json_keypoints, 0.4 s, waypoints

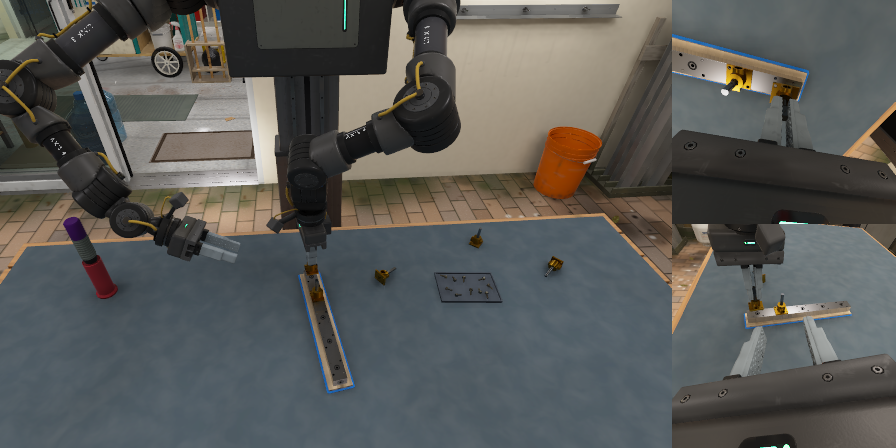R 396 -186 165, 12 91 -39, 95 0 30, 46. L 351 -16 89, 1 -1 -100, -98 -17 0, 7. Camera 1056 -33 777, -77 8 -64, 10 100 1
{"right": {"points": [381.3, -295.7, 211.0, 364.3, -186.1, 154.6, 427.0, -186.0, 174.5]}, "left": {"points": [350.3, -14.8, 208.6, 337.7, -18.3, 88.6, 364.2, -13.6, 88.7]}}

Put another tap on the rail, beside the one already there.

{"right": {"points": [381.2, -295.8, 211.0, 364.3, -186.2, 154.6, 427.0, -186.0, 174.5]}, "left": {"points": [349.6, -15.1, 194.4, 340.1, -16.8, 74.4, 359.8, -13.7, 74.4]}}
